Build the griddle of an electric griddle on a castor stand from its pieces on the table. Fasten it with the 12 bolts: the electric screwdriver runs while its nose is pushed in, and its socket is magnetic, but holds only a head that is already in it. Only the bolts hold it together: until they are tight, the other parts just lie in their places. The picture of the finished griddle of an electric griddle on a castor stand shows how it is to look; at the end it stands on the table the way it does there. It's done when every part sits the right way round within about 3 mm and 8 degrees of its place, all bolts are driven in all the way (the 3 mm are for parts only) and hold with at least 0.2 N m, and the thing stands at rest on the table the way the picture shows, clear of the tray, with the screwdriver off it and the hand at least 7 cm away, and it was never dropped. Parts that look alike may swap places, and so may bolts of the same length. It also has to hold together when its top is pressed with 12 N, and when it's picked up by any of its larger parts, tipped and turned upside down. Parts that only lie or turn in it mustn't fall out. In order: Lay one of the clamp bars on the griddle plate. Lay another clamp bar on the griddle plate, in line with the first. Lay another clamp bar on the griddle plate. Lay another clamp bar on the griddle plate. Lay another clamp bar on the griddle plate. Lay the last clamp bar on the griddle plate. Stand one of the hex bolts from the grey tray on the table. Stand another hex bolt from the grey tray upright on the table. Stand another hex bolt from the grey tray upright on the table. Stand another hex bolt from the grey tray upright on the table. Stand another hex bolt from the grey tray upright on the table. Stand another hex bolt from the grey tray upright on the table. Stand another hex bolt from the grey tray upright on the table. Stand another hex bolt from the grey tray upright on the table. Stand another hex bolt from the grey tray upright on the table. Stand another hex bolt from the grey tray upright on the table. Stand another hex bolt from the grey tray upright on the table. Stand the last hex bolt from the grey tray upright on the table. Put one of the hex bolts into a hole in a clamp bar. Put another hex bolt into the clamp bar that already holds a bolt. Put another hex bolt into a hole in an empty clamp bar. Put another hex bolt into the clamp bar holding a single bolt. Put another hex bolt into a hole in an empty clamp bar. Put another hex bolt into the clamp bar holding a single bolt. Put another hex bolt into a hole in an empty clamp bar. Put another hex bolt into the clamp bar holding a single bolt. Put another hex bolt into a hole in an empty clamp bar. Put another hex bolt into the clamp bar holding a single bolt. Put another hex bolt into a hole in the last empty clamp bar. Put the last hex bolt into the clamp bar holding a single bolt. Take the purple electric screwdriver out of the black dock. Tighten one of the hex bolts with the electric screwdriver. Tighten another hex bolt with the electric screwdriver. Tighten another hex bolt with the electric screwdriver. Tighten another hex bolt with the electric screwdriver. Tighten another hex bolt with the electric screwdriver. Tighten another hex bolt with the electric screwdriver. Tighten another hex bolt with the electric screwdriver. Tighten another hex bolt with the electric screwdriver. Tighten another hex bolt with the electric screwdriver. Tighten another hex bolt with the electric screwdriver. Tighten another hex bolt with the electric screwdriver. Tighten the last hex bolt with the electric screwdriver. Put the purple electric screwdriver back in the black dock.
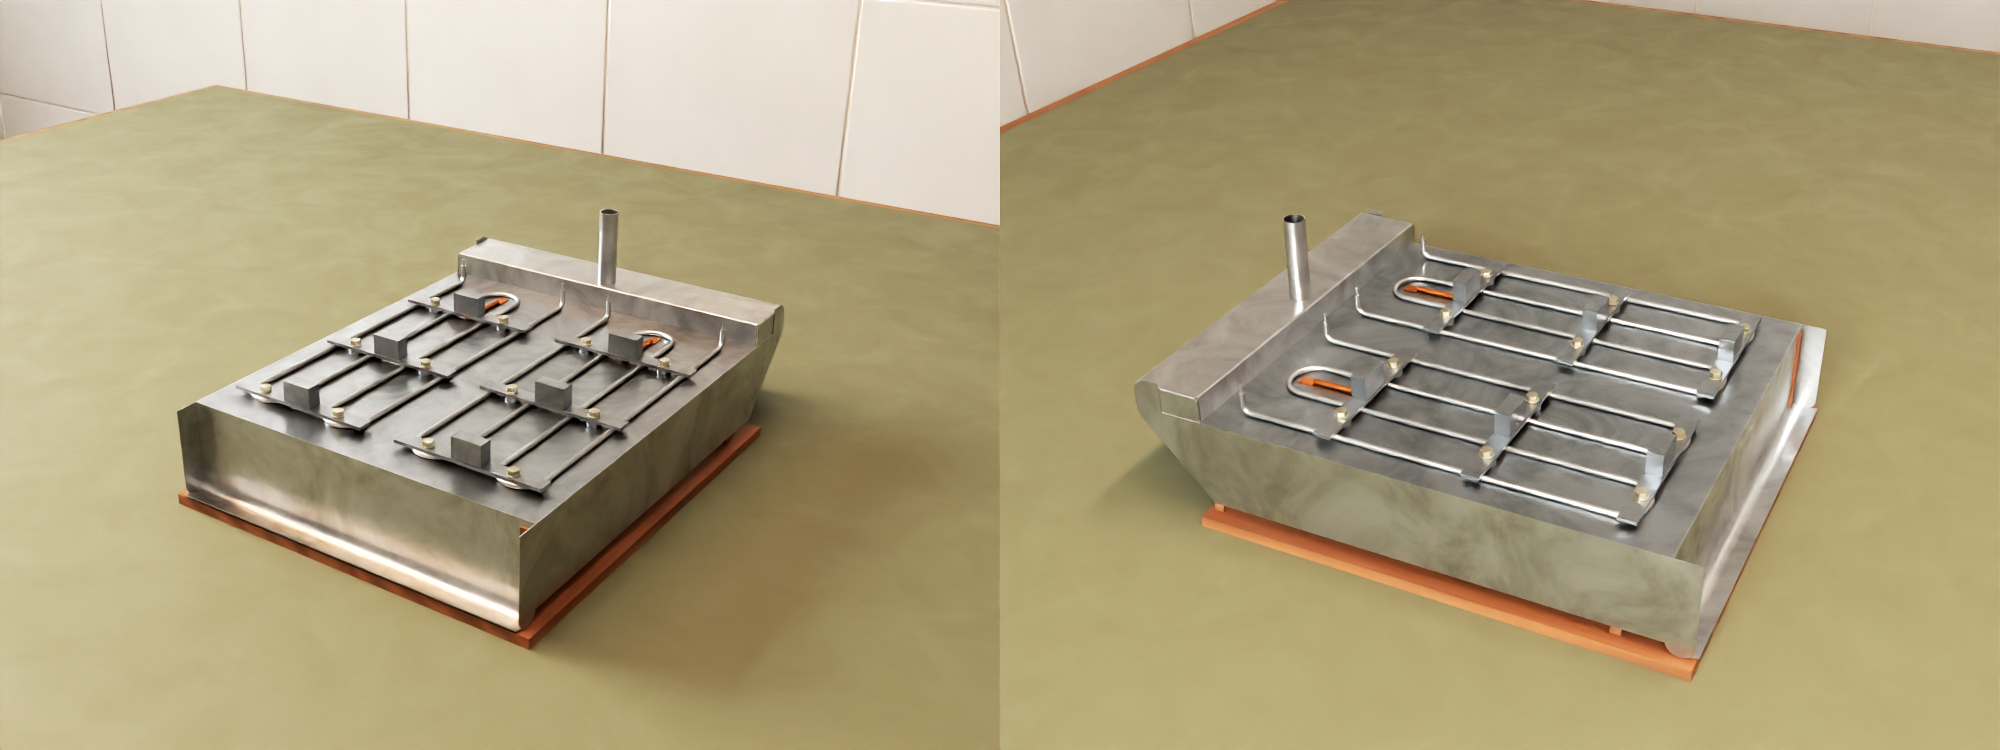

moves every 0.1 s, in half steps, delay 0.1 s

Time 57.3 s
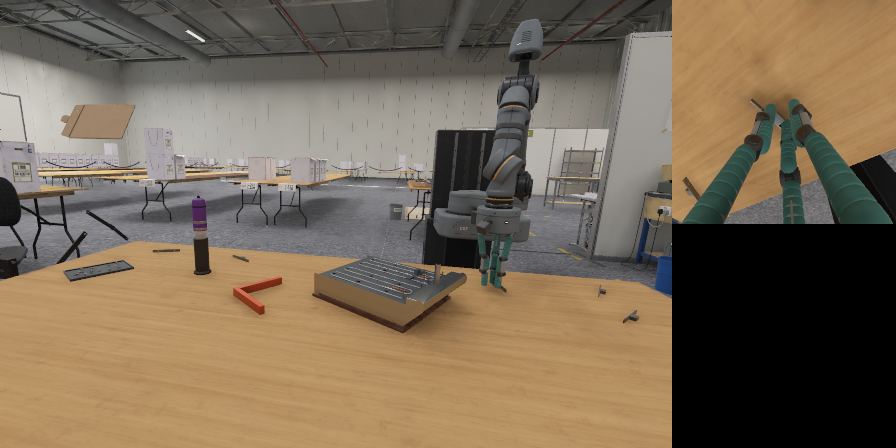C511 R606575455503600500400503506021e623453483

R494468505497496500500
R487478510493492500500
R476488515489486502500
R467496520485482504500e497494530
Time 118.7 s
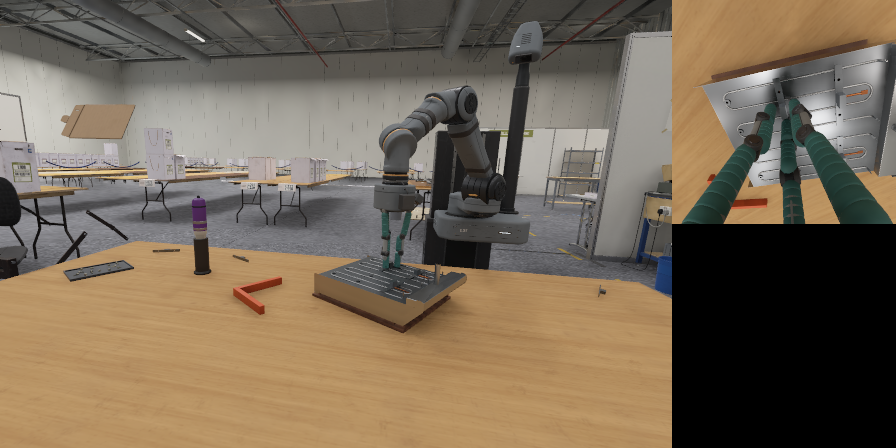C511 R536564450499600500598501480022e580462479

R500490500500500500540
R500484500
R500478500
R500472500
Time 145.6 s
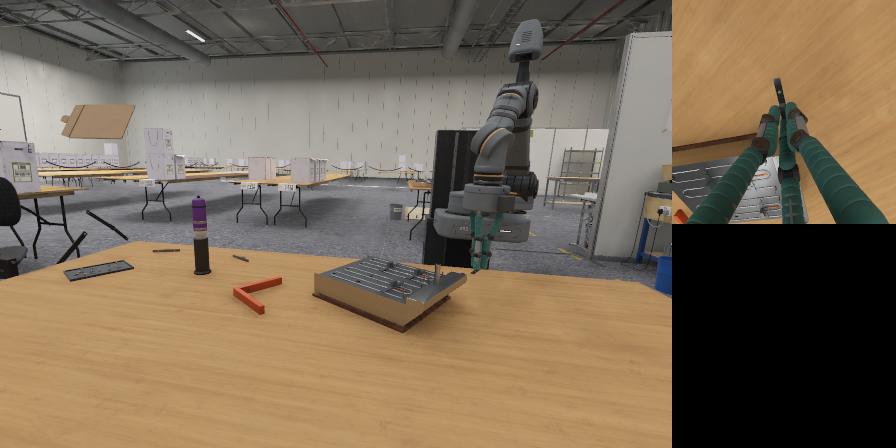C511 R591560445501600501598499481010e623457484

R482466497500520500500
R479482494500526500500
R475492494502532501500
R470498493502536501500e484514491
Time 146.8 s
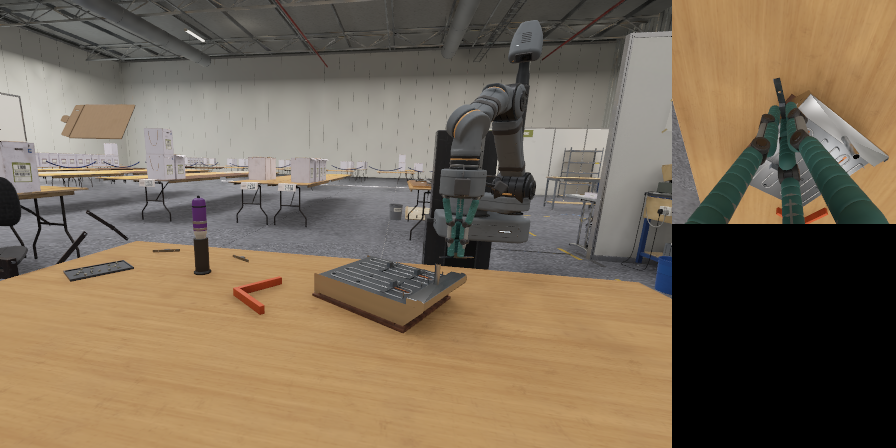C511 R573553442501600501557500418010e612460480

R470500493499538502500
R472500494499536502500
R472500494499536502500
R470500493500538500500
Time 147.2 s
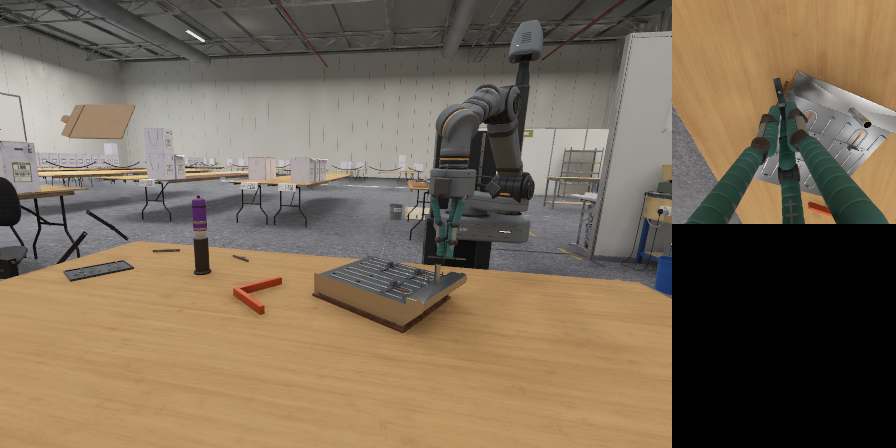C511 R567553440501600501531501405010e608462478

R469500494500538500500
R470502493499536502500
R470500493499536502500
R470500493500536500500
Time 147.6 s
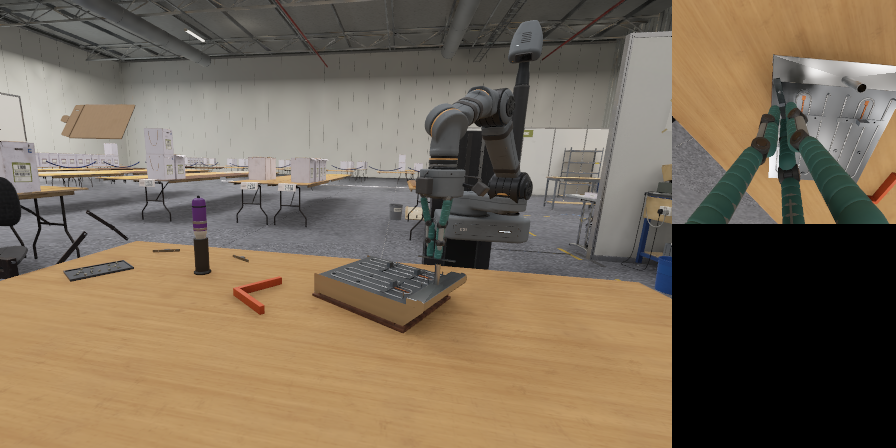C511 R560554439501600501503501400010e602464476

R469500494500536500500
R469500494499536502500
R472498494499538502500
R472498494499538502500
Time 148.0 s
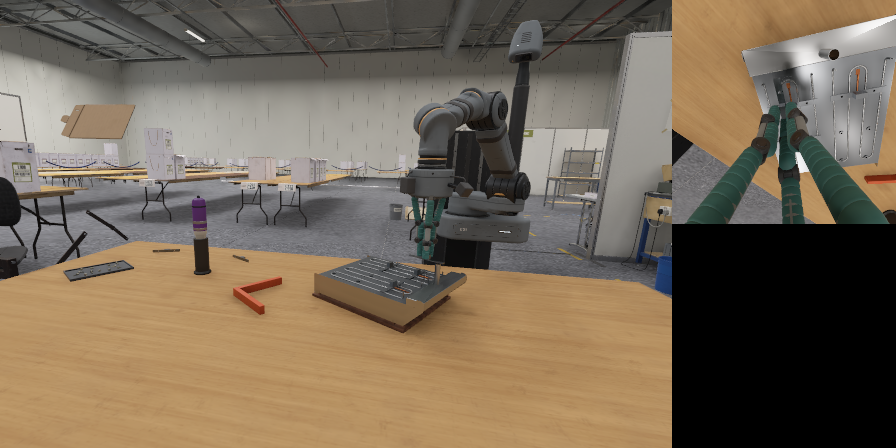C511 R553553438501600501474501403010e597467474

R470500493500536500500
R469500494500536500500e476522489
R468500493499538502500
R470500493499538502500
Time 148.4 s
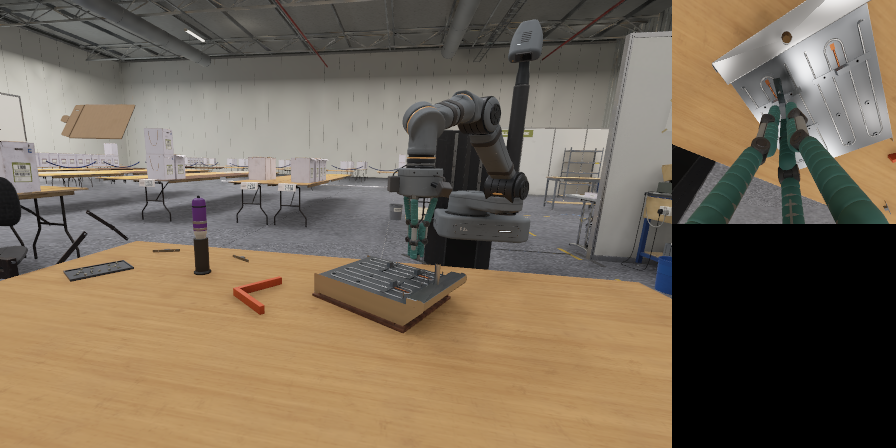C511 R548553436501600501451501413010e593470473

R470500493499536502500
R470502493500536500500
R469500494500536500500
R469500494499536502500
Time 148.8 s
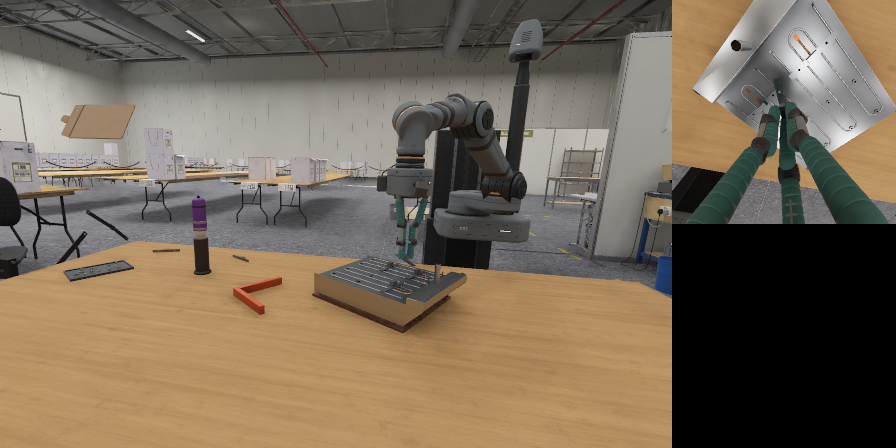C511 R540553435501600501426501433010e586474470

R472500494499536502500
R472500494500538500500
R469500494500538500500
R470500493499536502500
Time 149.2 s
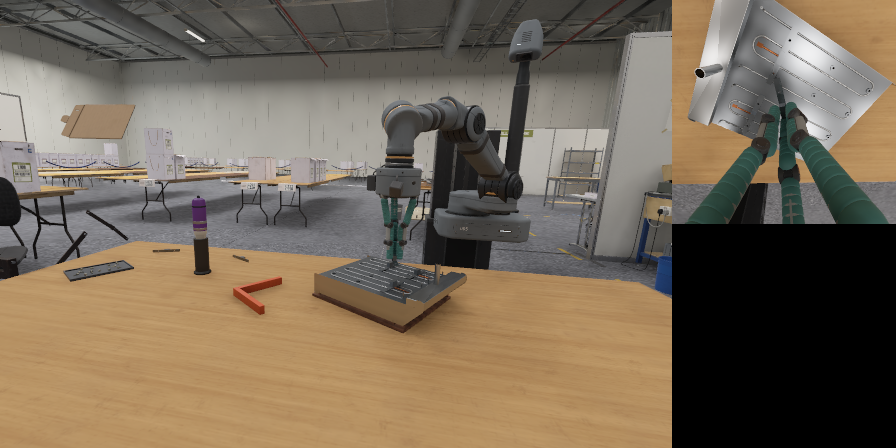C511 R534553434501600501410501457010e580477468

R470500493499536502500
R470500493499538502500
R469502494498536499500
R469500494498536499500
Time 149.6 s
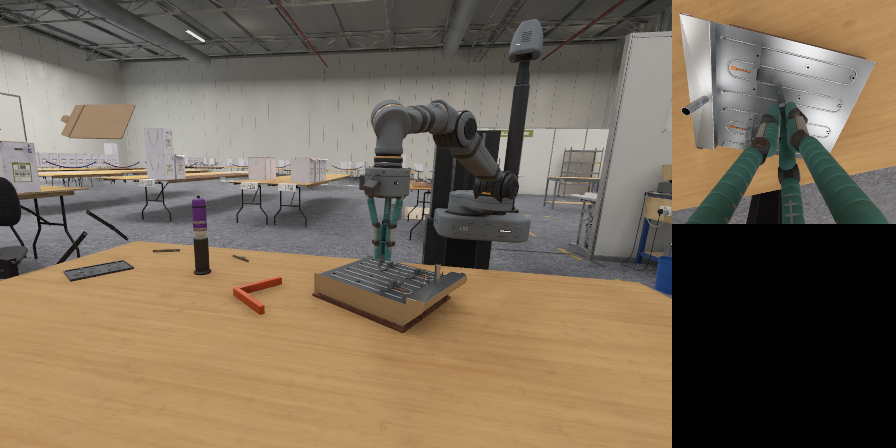C511 R527553432500600500401500484010e574480467

R472500494500536500500
R475500494499534502500
R476500495499530502500
R481500496500524500500
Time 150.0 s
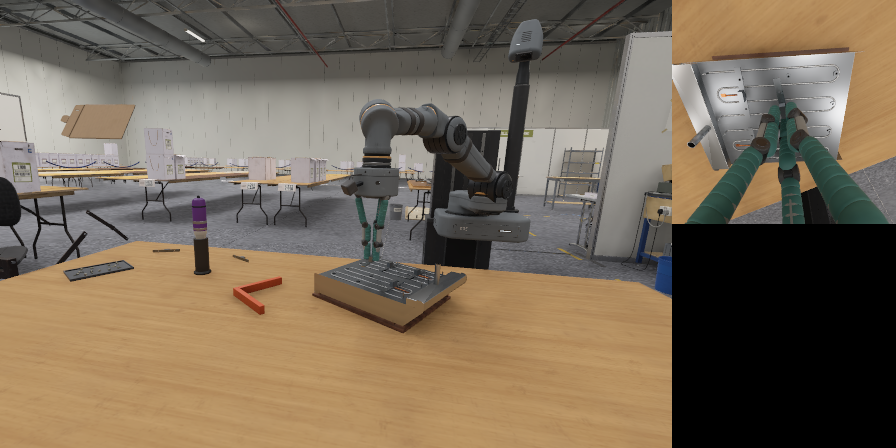C511 R521553431500600500400500510010e569484466

R485506496500516500500
R491516498500510500500
R496520499
R500524500
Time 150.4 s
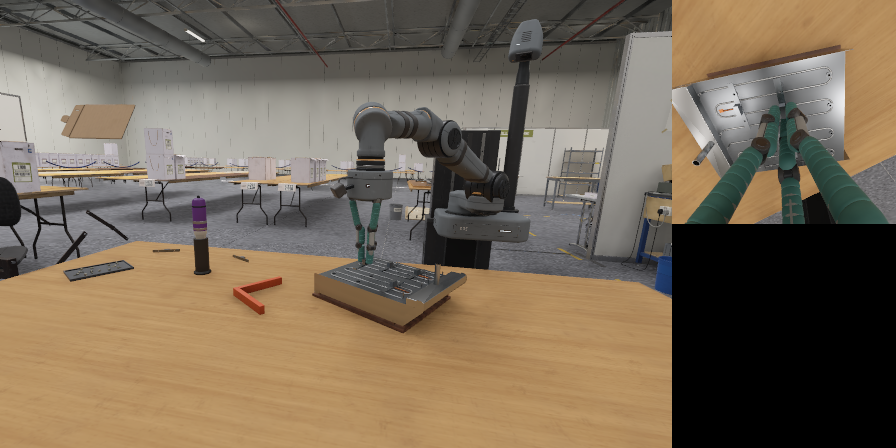C511 R519556431501600500402501519010e566486465

R500522500
R500514500
R500506500
hold
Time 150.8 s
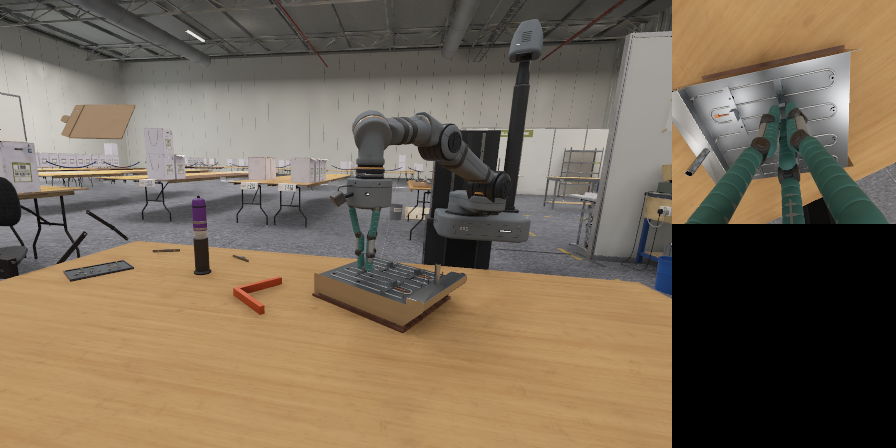C511 R519560431500600500402500518010e567488465

hold
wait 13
R500504500
R498506499500502500500
R497510500
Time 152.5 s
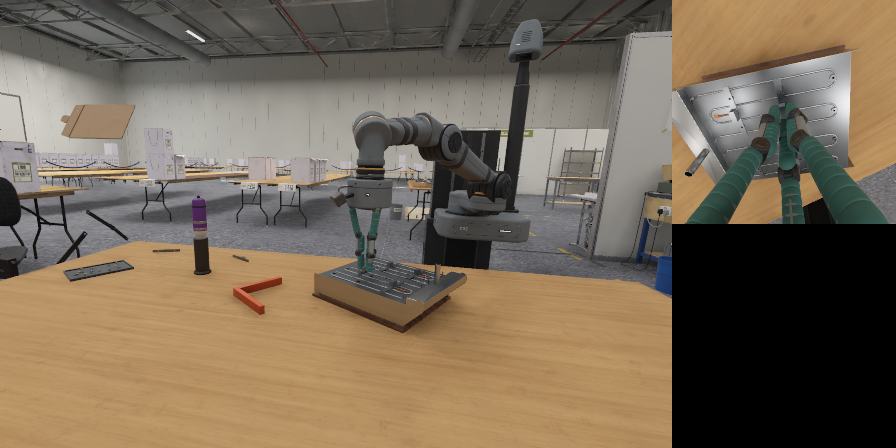C511 R519560430500600500402500518010e567488465

R497510500501502498500
R500510500
R500508500
R500506500
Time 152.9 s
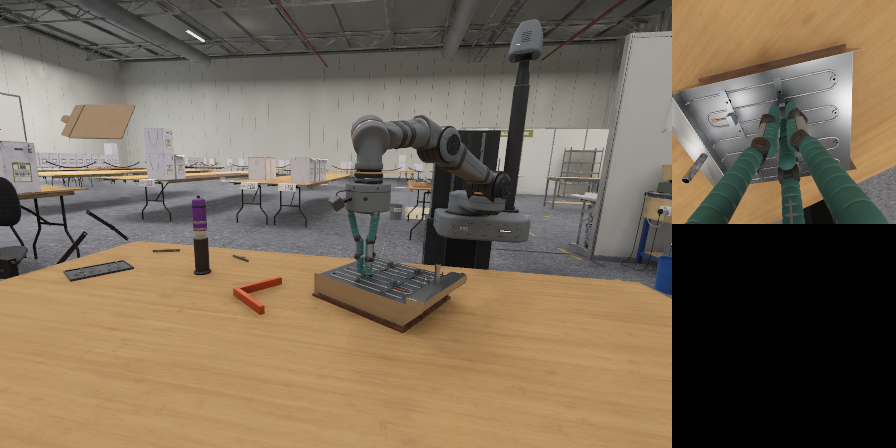C511 R519562430501600501402501520010e566490464

R500504500
hold
hold
hold
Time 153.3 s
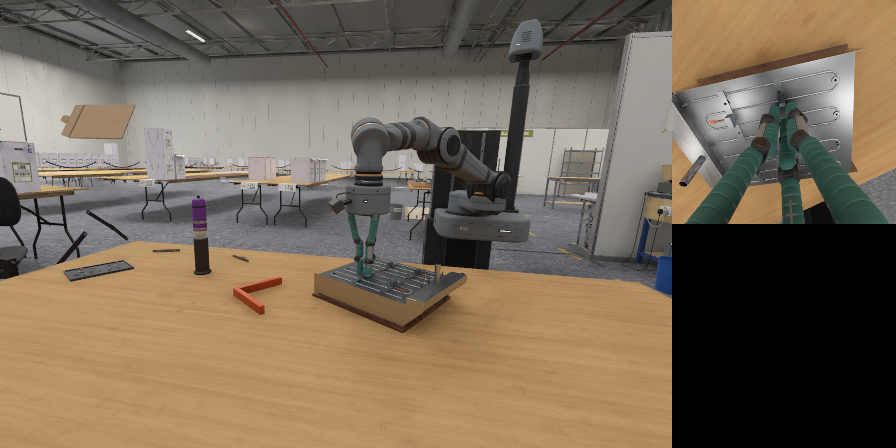C511 R519563431501600500402501520010e566490465

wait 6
R500500500499500502500
R502500501496500502500e512504504
R502500501496500502500
hold
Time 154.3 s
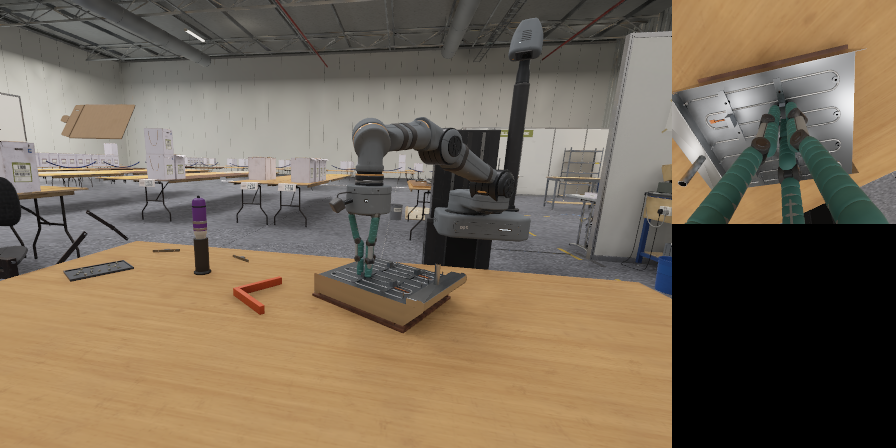C511 R519563431500600498402500520010e568490465

R500502500
hold
hold
hold
hold
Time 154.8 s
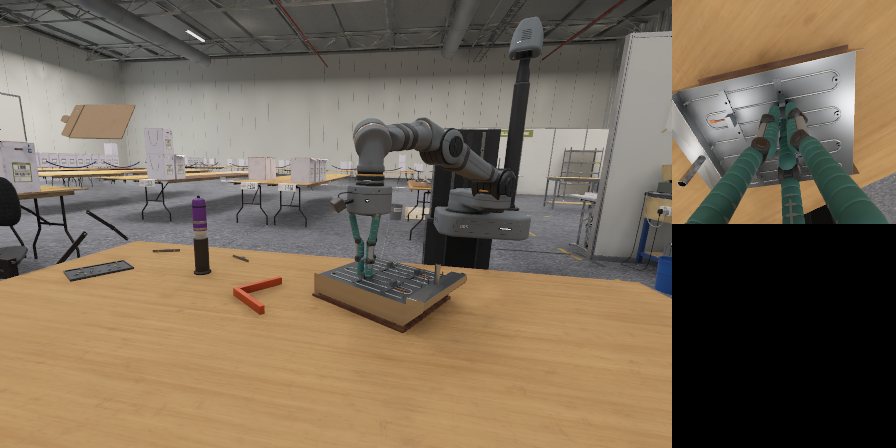C511 R519563431500600498402500520010e568490465

hold
hold
hold
R500502500
R500504500
R500506500
R500500500
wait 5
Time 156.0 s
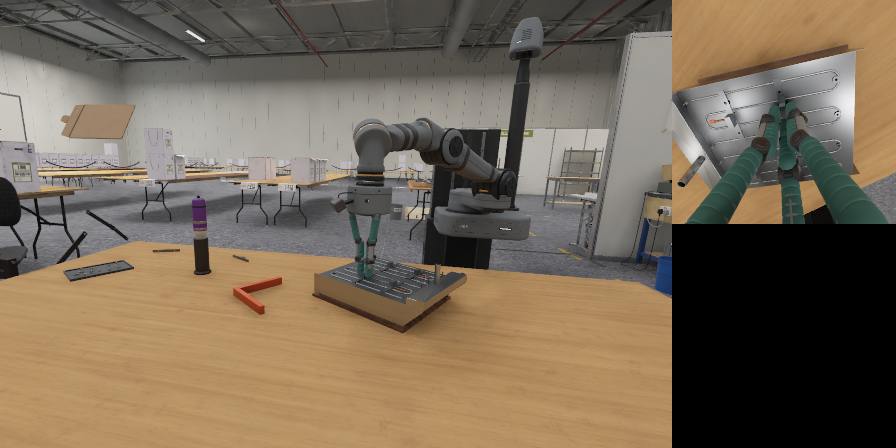C511 R519563431500600498402500520010e568491465

R500500500500500500514
R500500500500500500512
hold
hold
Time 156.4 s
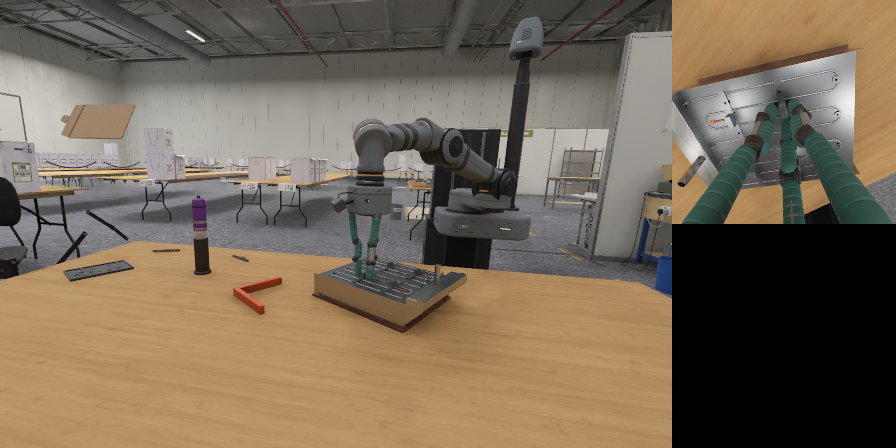C511 R519563431500600498402500520022e568491465

R500498500
R500494500
R500488500500500500540
R500482500
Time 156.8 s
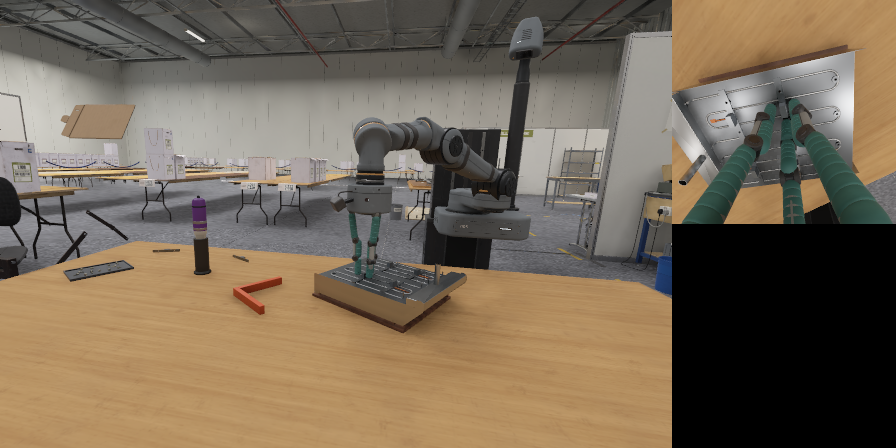C511 R519562431500600498402500520022e568490465

R500476500
R500472500
R500474500
R501480498
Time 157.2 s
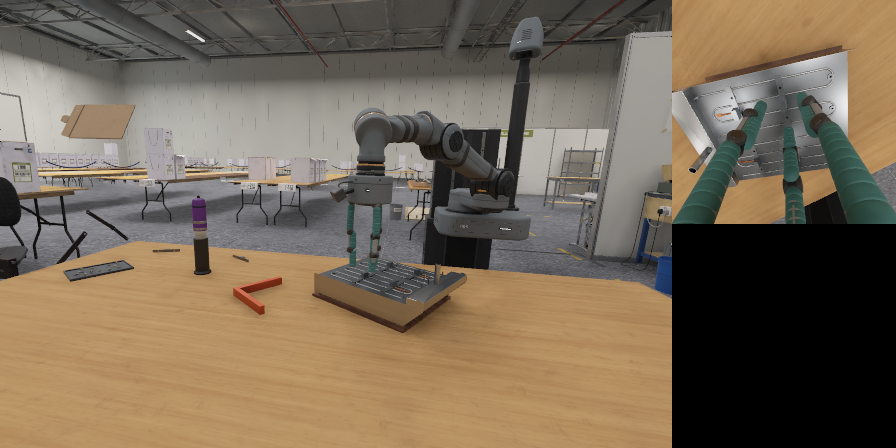C511 R519556431500600498402500520057e568487466

R501488498
hold
hold
hold
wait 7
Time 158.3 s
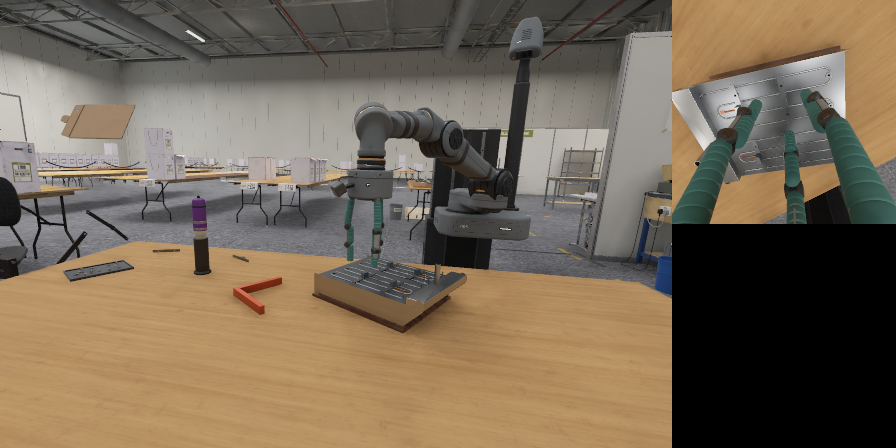C511 R519555430500600498402500520062e567486466

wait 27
B500493500
B500480500
B500466500
B500454500
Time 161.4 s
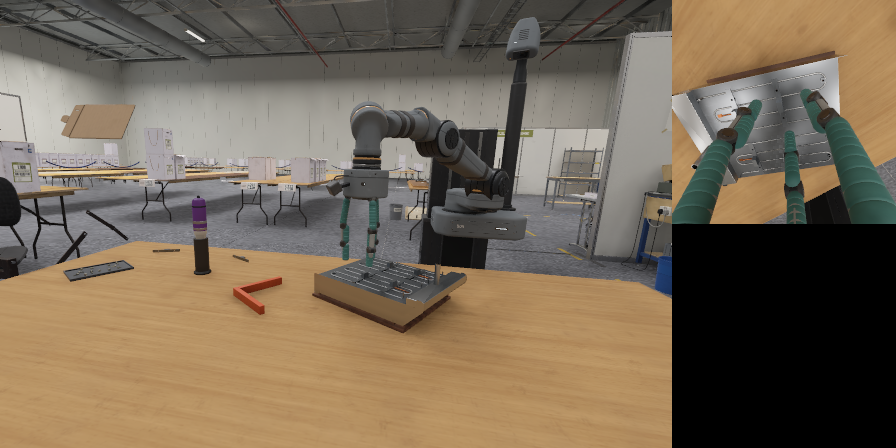C511 R512555432499600498402500520062e560486467

R496502502 B500446500
B500442500
B499443499
B499447499
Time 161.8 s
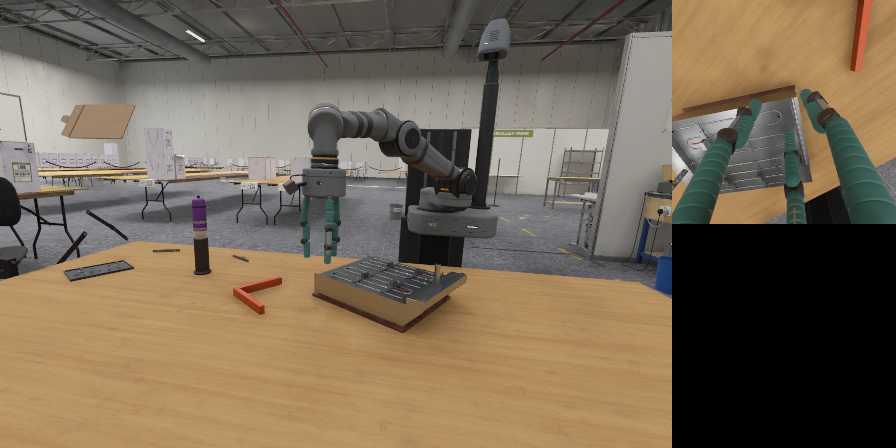C511 R487555437500600498402500520062e535486472

B500456500
B500468500
B500483500
hold
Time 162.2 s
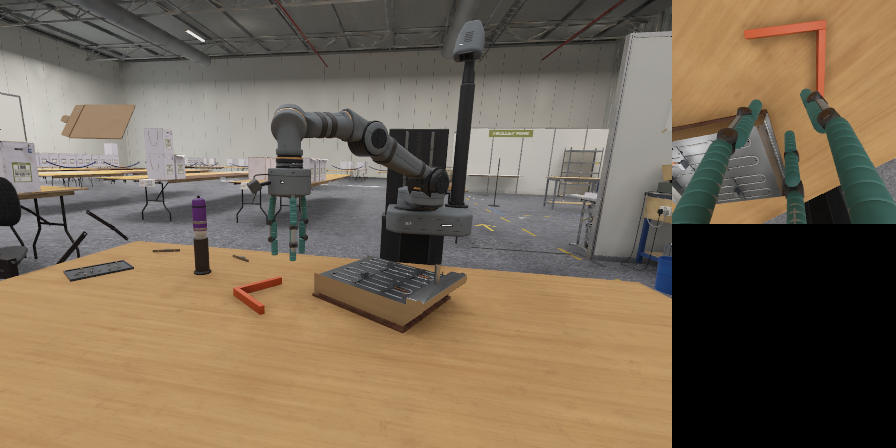C511 R472555440500600498402501520062e520486475

hold
hold
hold
hold
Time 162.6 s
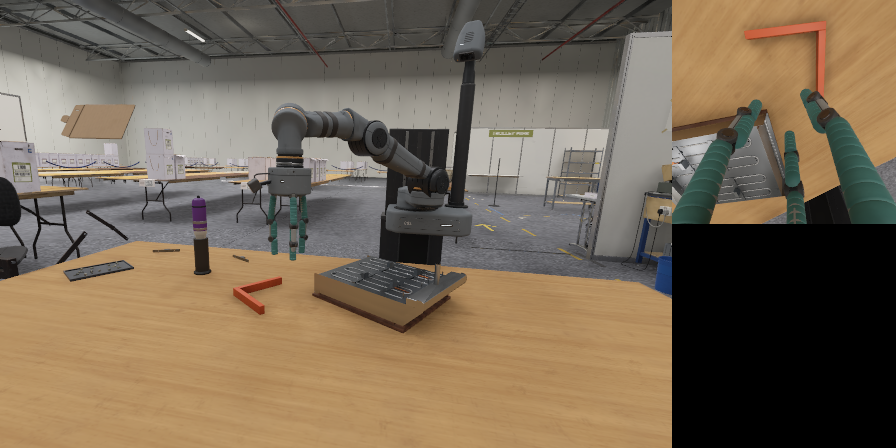C511 R473555440500600498402500520062e521486475

hold
hold
hold
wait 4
R498500503500496500500
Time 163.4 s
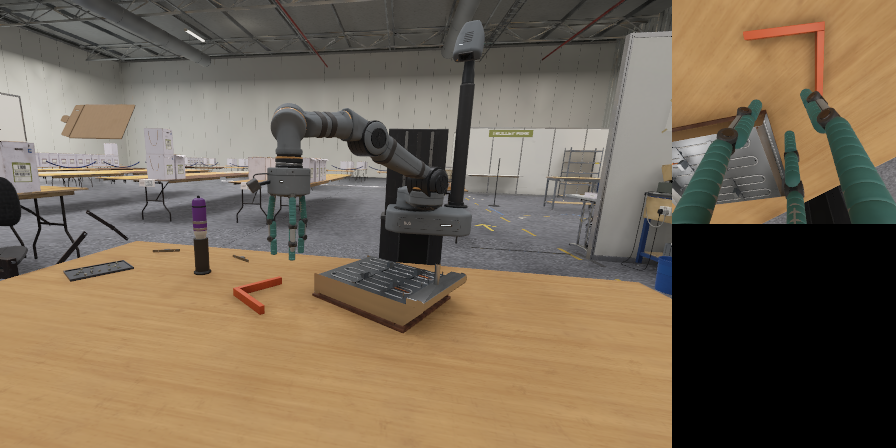C511 R472555440500600498402500520062e521486475

R496500505500490500500
R493502510500484500500
R492502514500478500500
R488502519500472500500
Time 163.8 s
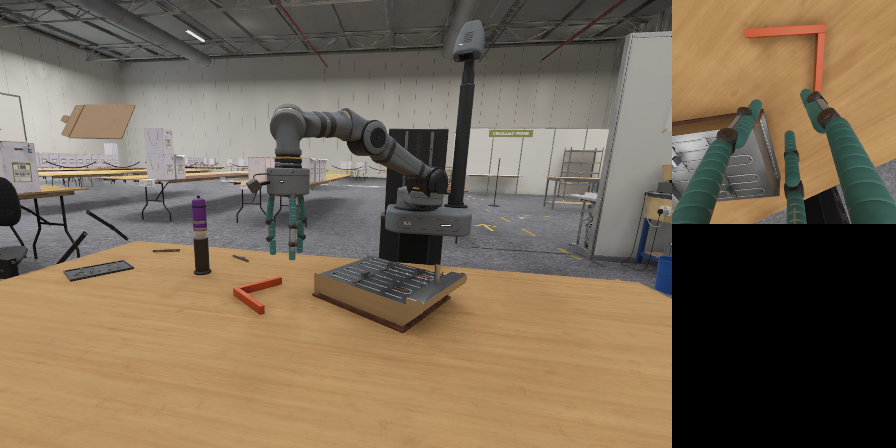C511 R471555441500600498401500510062e520485476

R487504520500466500500
R484504521500464500500
R484504521502464501500
R487504520502462501500
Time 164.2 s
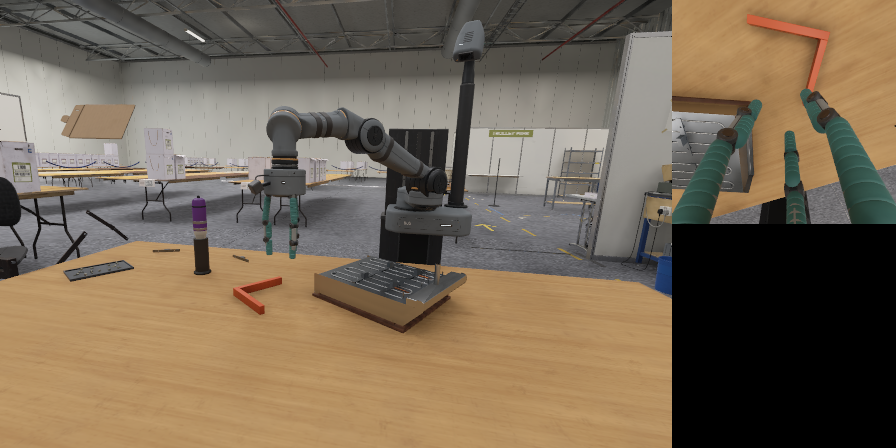C511 R469556445500600498401500488062e519484478

R487504520500462500500
R483504522500464500500
R483504522500464500500
R487504520500464500500
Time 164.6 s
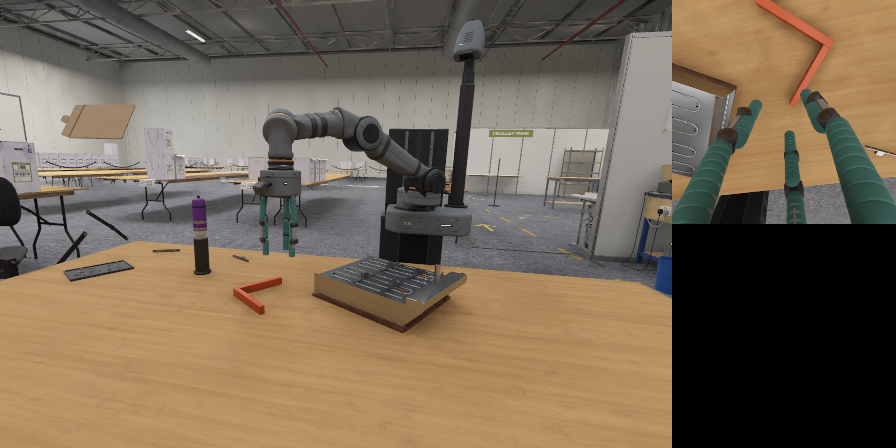C511 R465557451500600499410500457062e516482481

R487504520500464500500
R486504522500464500500
R483504522502462501500
R483504522500462503500
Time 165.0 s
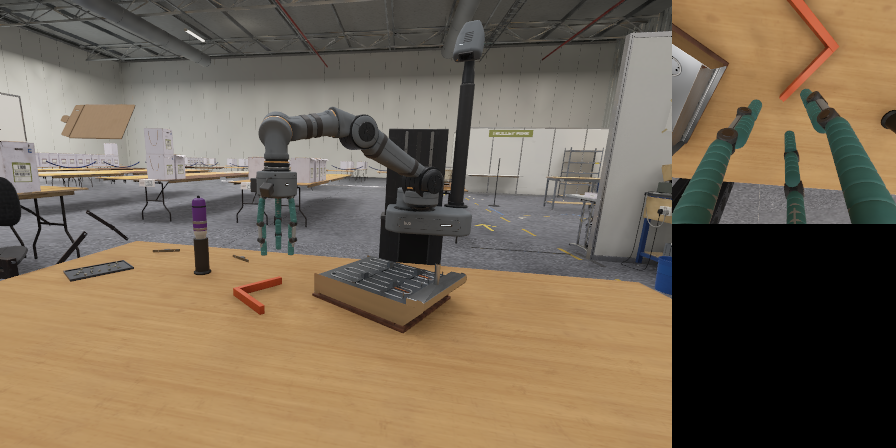C511 R462558455500600499426499433062e514481484

R486504522500464500500
R486504522500464500500
R484504521500464500500
R486504522500464500500
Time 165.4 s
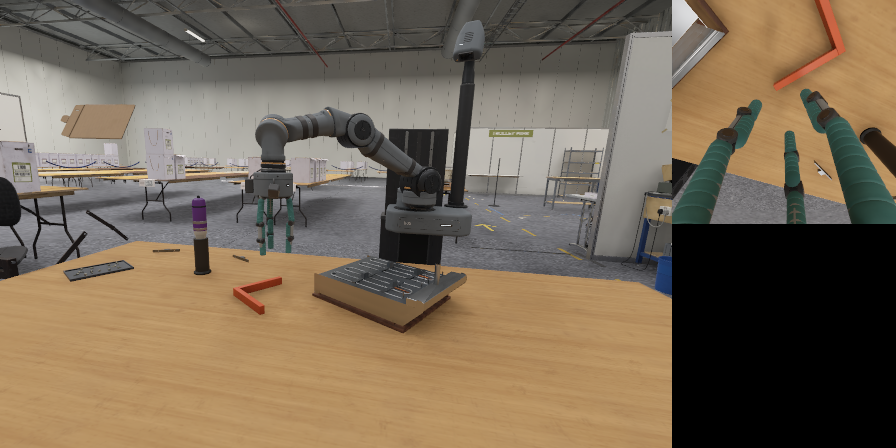C511 R459559459500600499445499417062e512480486

R486504522500462500500e490504510
R486506522500462500500
R484506521502464501500
R484506521502464501500
